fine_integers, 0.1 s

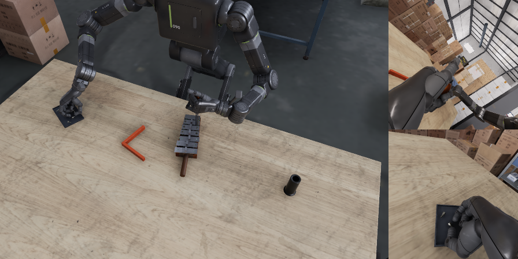R 513 -380 9, 27 21 -94, 62 -79 0, 5, tips 18 32 106, 18 62 108, 6 43 74, -10 40 66, -21 39 59. L 339 135 235, -40 -89 21, -91 39 -10, 0, tips 68 -94 79, 22 -32 70, 5 -30 61, -11 -28 58, -29 -50 72. Base. Camera 1167 517 1083, -58 -25 -77, -40 91 1
51265,-38011,868,-28250,-9754,-5016,550,1795,3223,10585,1789,6208,10780,620,4338,7389,-968,3996,6587,-2118,3917,5927,33931,13509,23541,7188,-12503,10377,0,6758,-9450,7889,2163,-3241,6968,497,-2963,6093,-1137,-2830,5835,-2942,-4982,7240,0,0,0

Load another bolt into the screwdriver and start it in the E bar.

51320,-37918,735,-28250,-9754,-5018,578,1798,3211,10586,1850,6150,10779,664,4339,7385,-970,3988,6586,-2057,3937,5918,33915,13494,23580,7195,-12535,10374,0,6435,-9589,7962,2217,-3504,6400,509,-3269,5825,-1173,-3046,5449,-2941,-4978,7171,-10,16,1
